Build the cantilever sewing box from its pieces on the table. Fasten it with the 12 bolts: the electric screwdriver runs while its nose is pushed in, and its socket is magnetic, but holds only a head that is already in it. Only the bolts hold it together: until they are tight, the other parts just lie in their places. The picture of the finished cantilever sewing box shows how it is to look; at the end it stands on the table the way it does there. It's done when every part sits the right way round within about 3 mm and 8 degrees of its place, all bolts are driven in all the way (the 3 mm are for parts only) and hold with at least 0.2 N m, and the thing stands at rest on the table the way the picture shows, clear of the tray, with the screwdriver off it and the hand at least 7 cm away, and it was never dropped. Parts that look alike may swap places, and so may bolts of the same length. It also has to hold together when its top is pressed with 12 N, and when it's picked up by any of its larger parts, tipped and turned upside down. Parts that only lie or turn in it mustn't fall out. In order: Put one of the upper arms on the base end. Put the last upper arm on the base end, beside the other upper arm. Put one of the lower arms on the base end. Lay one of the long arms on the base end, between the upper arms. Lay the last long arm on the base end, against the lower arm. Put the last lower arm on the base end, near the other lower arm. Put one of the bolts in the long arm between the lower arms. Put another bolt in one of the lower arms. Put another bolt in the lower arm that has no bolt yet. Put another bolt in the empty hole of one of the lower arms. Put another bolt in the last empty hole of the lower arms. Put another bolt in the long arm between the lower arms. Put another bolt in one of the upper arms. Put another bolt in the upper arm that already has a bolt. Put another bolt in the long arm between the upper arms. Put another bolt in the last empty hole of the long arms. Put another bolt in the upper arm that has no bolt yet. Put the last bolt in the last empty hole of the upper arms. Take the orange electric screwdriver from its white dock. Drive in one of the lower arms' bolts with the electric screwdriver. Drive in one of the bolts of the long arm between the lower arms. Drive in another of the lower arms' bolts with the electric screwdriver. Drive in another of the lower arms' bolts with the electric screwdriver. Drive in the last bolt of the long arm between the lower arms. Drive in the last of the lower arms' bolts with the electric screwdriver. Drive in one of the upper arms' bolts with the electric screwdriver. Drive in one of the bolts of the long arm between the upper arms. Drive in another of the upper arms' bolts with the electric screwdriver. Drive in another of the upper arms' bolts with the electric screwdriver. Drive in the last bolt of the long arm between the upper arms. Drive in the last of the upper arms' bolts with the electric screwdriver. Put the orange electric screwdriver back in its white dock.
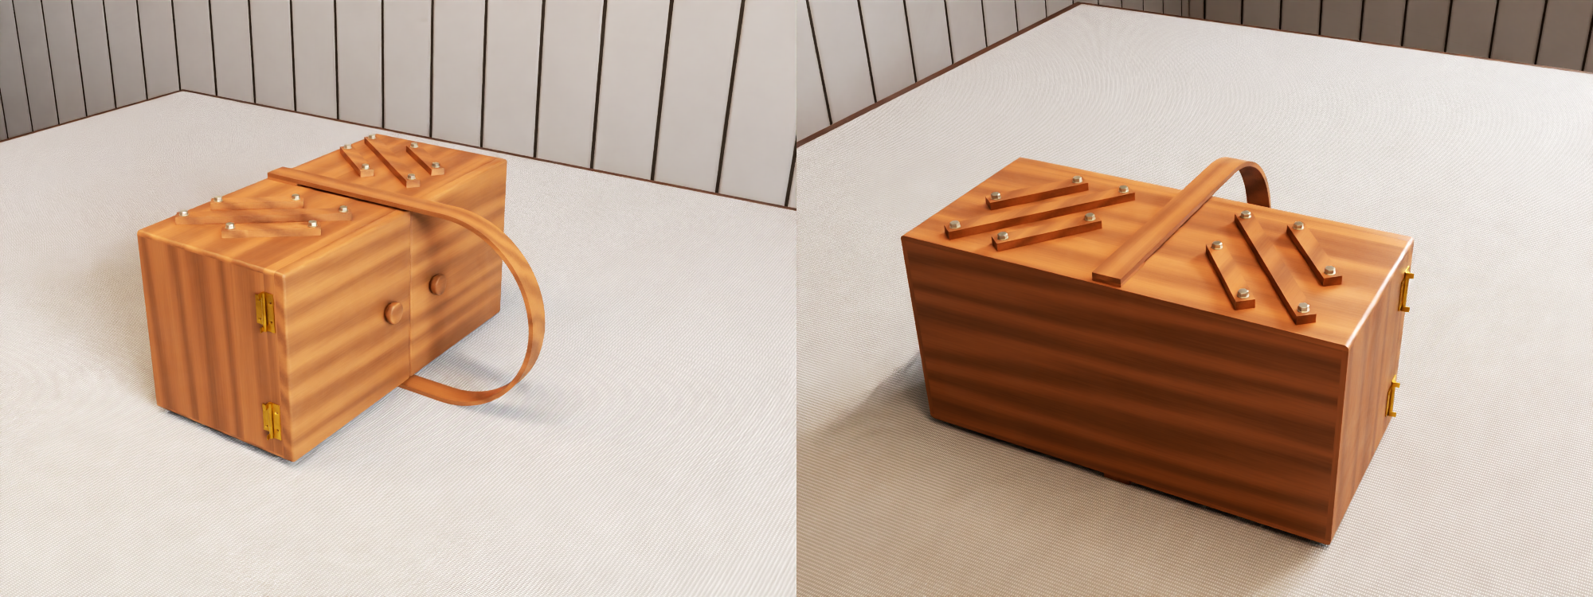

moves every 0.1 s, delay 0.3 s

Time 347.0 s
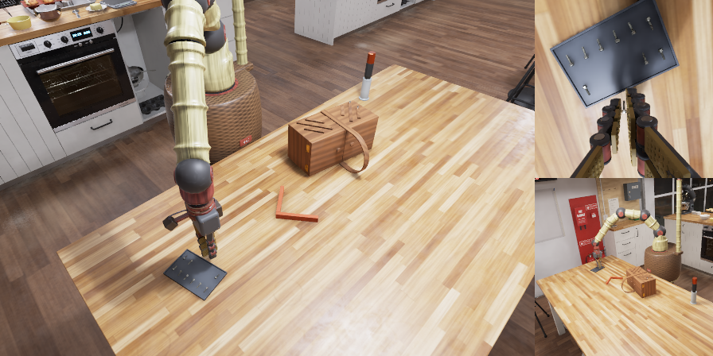C542 R460691396501600500451500587007e453550473

R529495542501542499500
R530496541501543499500
R532497542501542500500
R533497542501542500500
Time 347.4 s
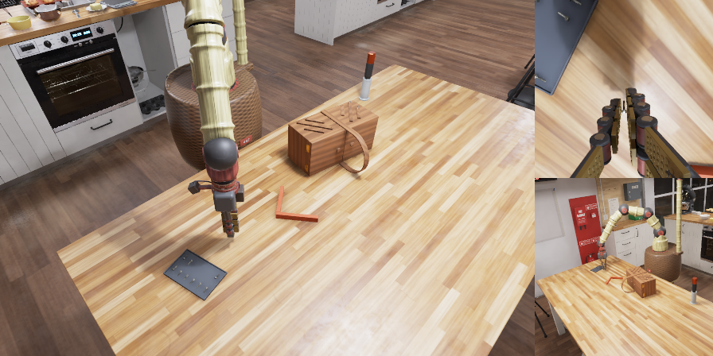C542 R472690413500600499507501600007e460542482

R534497541500542500500
R533496540500543499500
R533496540500542499500
R533496540501542499500
